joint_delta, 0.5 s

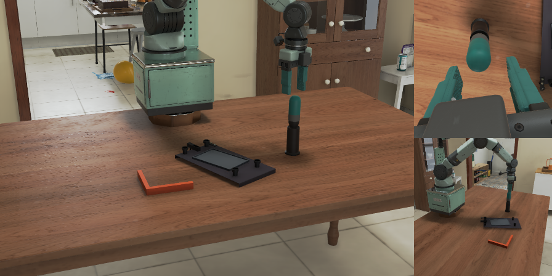R joints -13 46 29 88 -26 52 29, 464 255 215, 0 0 -100, 37 -93 0, 58. Camera 1975 -529 685, -89 30 -35, 32 95 -1

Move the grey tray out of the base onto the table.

R618462519602481448413506
